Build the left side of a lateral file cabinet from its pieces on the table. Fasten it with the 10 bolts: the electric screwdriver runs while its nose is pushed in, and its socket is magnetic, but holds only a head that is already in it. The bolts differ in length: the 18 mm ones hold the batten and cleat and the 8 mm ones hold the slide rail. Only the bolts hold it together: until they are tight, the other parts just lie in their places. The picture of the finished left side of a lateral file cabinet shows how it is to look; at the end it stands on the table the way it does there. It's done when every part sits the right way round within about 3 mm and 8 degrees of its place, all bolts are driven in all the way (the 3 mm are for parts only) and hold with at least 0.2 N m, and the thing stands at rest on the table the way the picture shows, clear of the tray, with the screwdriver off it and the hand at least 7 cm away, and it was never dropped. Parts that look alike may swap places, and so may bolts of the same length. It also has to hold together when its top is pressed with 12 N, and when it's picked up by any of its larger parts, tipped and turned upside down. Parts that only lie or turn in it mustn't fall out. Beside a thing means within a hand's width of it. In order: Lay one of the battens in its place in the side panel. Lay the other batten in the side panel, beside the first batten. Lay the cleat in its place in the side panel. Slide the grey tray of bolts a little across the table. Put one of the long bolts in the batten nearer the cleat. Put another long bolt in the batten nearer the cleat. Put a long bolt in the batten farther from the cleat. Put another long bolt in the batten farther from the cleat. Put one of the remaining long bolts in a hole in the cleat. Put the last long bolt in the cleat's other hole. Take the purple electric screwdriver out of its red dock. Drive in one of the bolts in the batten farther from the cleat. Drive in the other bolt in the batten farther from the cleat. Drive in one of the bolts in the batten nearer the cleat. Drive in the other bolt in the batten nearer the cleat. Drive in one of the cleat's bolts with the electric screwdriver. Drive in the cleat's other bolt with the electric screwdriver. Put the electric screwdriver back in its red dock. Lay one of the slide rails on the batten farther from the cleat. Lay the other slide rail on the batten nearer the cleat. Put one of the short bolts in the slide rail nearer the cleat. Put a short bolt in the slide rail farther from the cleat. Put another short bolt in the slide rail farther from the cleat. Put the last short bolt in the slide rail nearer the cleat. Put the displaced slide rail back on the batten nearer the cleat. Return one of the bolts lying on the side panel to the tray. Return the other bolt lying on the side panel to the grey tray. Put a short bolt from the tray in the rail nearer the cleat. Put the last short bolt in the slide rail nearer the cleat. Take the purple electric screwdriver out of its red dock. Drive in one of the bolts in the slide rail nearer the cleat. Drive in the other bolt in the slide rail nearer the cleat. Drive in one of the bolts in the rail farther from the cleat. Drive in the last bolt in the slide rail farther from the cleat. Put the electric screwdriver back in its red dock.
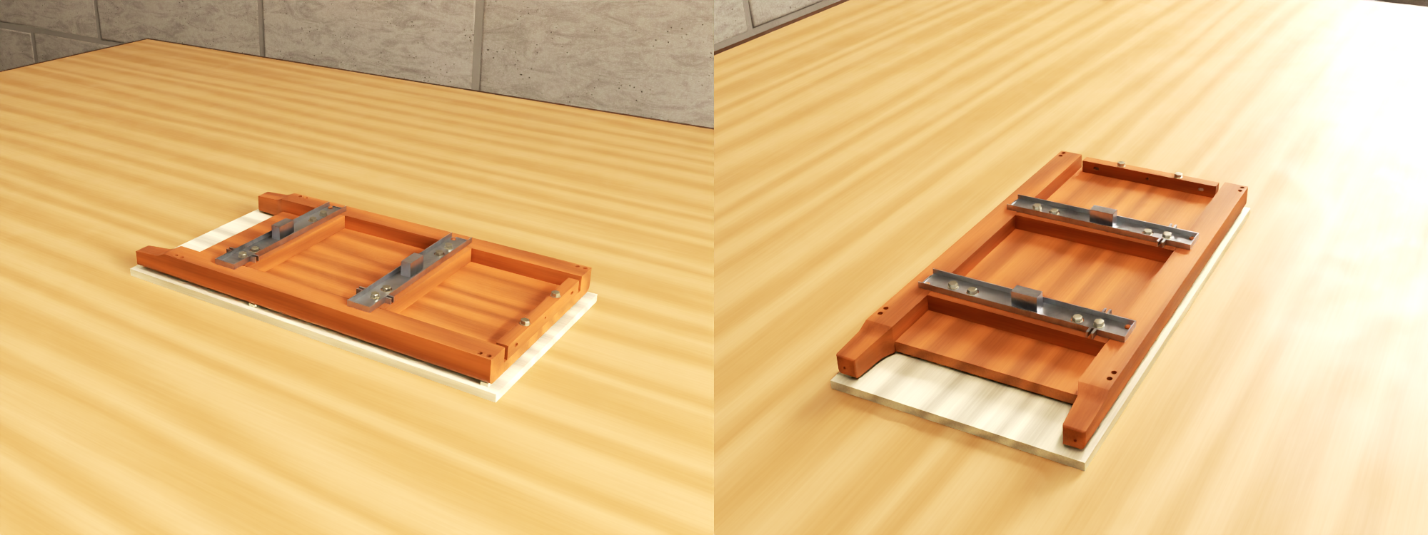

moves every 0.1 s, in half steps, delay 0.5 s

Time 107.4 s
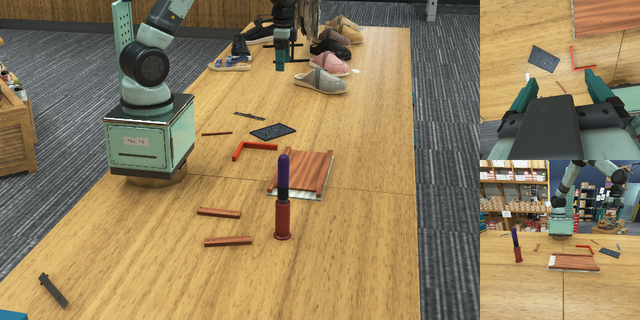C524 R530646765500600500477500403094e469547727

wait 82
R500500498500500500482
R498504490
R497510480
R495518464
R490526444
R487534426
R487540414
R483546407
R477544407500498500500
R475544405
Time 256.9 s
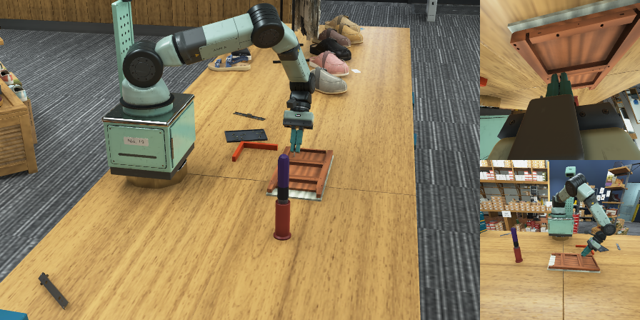C524 R538706722486584447597500475006e512598708

R498504492
hold
R500502498
R500502500
R500504500
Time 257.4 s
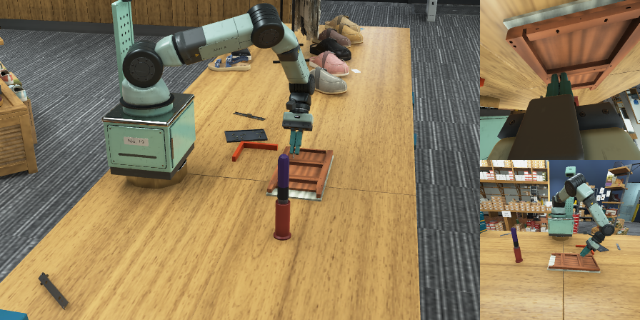C524 R537707720486584447597500475006e512597706

hold
R500502502
R500502502
R500504500
hold
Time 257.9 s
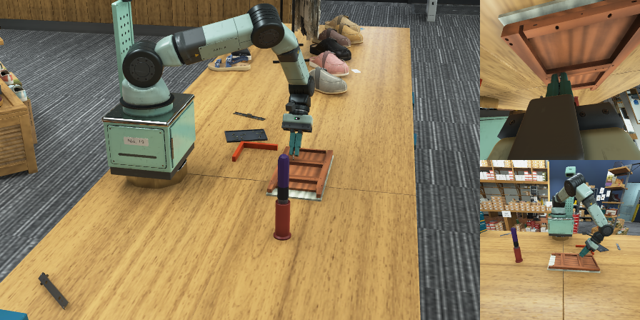C524 R537707719486584447597500475006e512598706

R500502500
R500502500
R500504500
hold
R500502500
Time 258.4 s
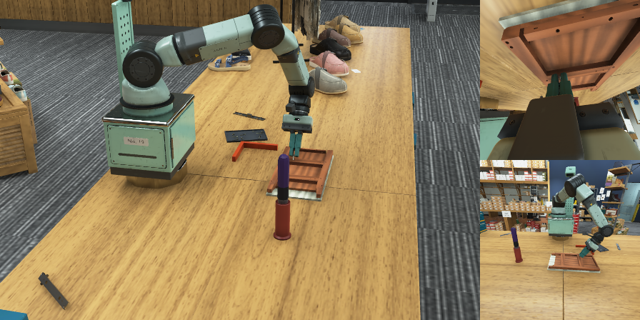C524 R537708719486584447597500475006e512598706

R500502500
R500504500
hold
R500500500
hold
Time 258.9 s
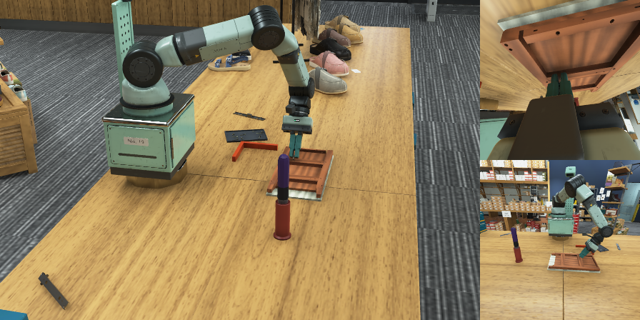C524 R537709719486584447597500475006e512599706

hold
hold
hold
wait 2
R498500500500500500507
hold
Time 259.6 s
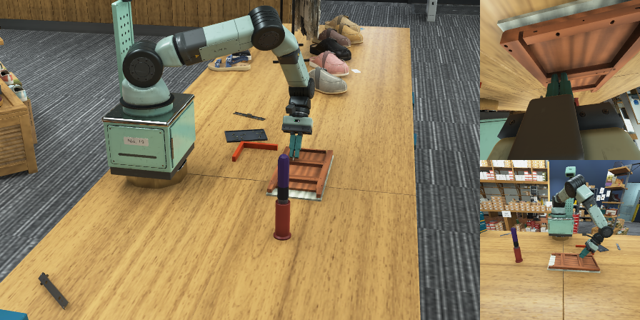C524 R537709719486584447597500475006e512599707

R500500500
hold
hold
hold
hold
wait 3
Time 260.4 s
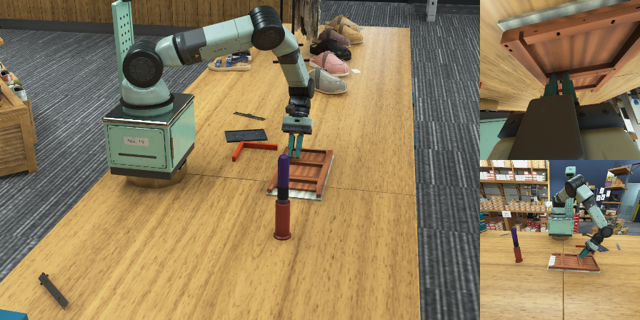C524 R537709719486584447597500475013e512599707

hold
hold
hold
hold
hold
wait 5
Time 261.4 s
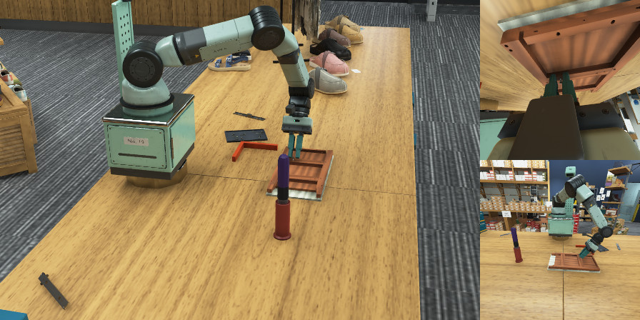C524 R537709719486584447597500475013e512599707

hold
hold
hold
hold
hold
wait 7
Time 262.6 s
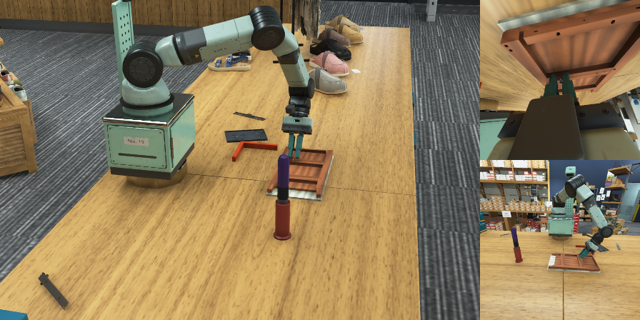C524 R537709719486584447597500475013e512599707

hold
hold
hold
hold
hold
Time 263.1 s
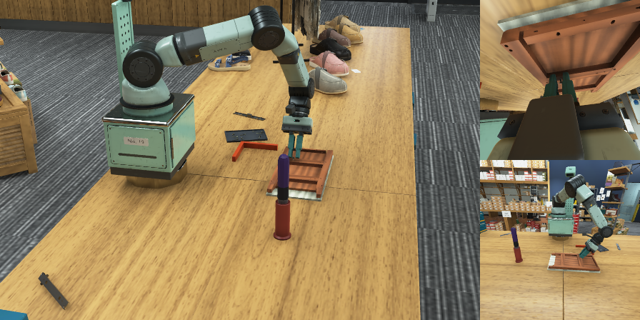C524 R537709719486584447597500475013e512599707

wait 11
R500496500
R500488500
R498484504504494500500
R493484520512482498500
R487488536520470495500
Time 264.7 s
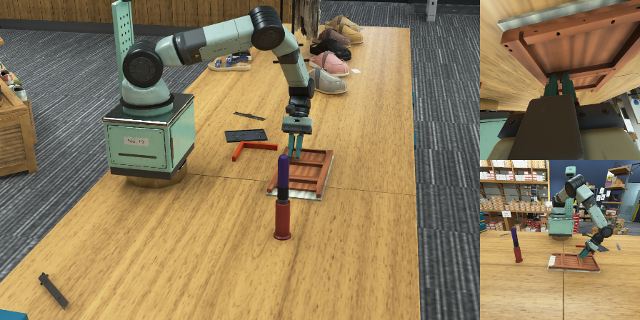C524 R537709719486584447597500475013e512599707

R482494549528460497500
R476500559534452501503
R470504565536448503500
R468504567536446505500e495488464
R468502569536446509494
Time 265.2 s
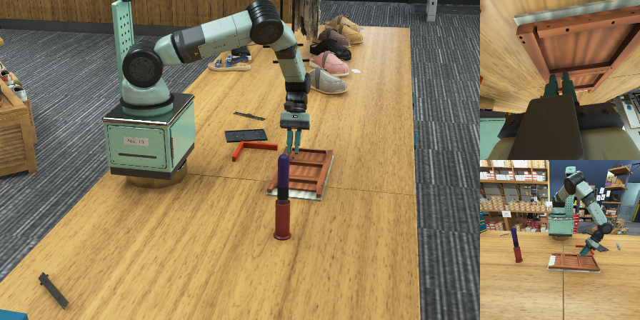C524 R535706723494588453599500487013e511592705

R466502567537446515500
R464502565535446519500
R462502563531446521500
R462502561529446523500
R460502559527448525500
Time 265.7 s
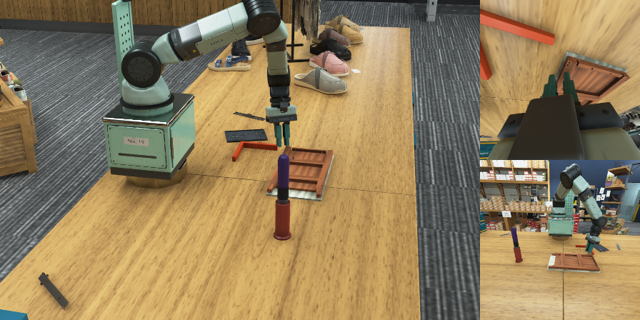C524 R527706740506599485594500535016e509587698

R458500559525448529500e517584477
R458498557521446531500
R458498557517444533500
R456500556515446533500
R456500556511446536500
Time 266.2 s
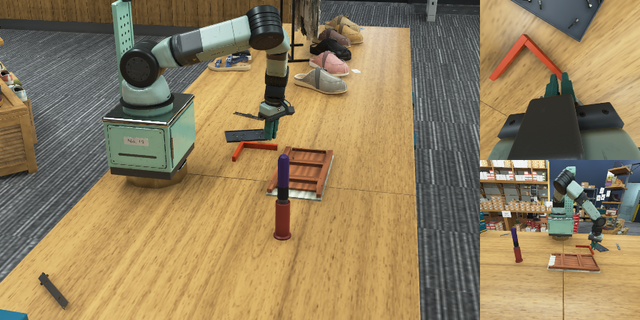C524 R517707758485598512564500577010e512599688

R460498549505448536500
R460498547503448536500e494570602
R463500543501452532500
R469502535497460526500
R477506527497470520500
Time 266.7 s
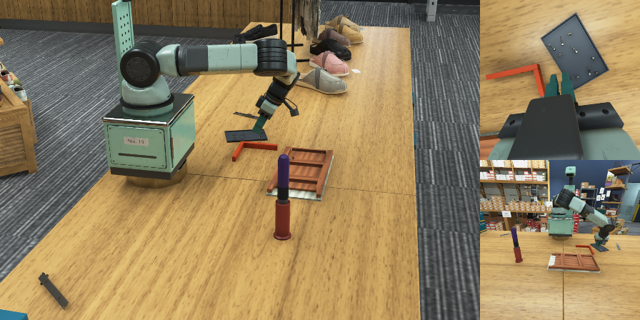C524 R505706773450586509518500598010e516621696

R486512512498484512500
R496514504
hold
hold
hold
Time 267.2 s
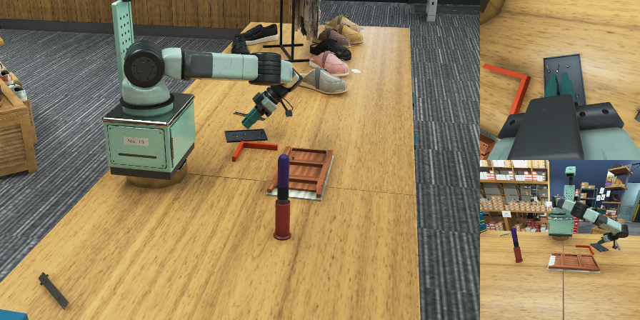C524 R496706783429568484478500597010e512635722

R500502500
hold
hold
hold
hold
hold
